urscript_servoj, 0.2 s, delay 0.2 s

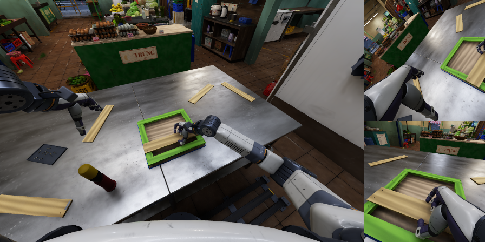R joints 39 30 -57 104 50 -54 45, 502 29 42, -21 49 -85, 92 40 0, 32, tips 16 15 110, 16 78 110, 6 45 62, -10 43 56, -21 41 51. L joints 74 87 -55 134 75 -79 48, 429 330 266, 0 0 -100, -100 0 0, 96, tips 15 12 123, 21 -106 124, 4 -106 125, -13 -107 122, -28 -104 102. Torso joints 640. Base. Head 0 48. Camera 129 0 589, 67 0 -74, 0 -100 0
servoj([0.6853, 0.5177, -0.9961, 1.8221, 0.8679, -0.9366, 0.7870]) # right
rq_move(171) # right
set_thumb([0.016, 0.015, 0.110]) # right
set_index([0.016, 0.078, 0.110]) # right
set_middle([0.006, 0.045, 0.062]) # right
set_ring([-0.010, 0.043, 0.056]) # right
set_little([-0.021, 0.041, 0.051]) # right
servoj([1.2905, 1.5209, -0.9676, 2.3459, 1.3130, -1.3723, 0.8382]) # left
rq_move(0) # left
set_thumb([0.015, 0.012, 0.123]) # left
set_index([0.021, -0.106, 0.124]) # left
set_middle([0.004, -0.106, 0.125]) # left
set_ring([-0.013, -0.107, 0.122]) # left
set_little([-0.028, -0.104, 0.102]) # left
set_torso([0.640])
set_base([0.000, 0.000, 0.0000])
set_head([0.0005, 0.8367])

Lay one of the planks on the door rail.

servoj([0.6871, 0.5170, -0.9965, 1.8206, 0.8714, -0.9374, 0.7836]) # right
rq_move(159) # right
set_thumb([0.015, 0.012, 0.116]) # right
set_index([0.015, 0.082, 0.116]) # right
servoj([1.2903, 1.5204, -0.9677, 2.3451, 1.3129, -1.3725, 0.8369]) # left
set_base([0.000, 0.000, 0.0001])
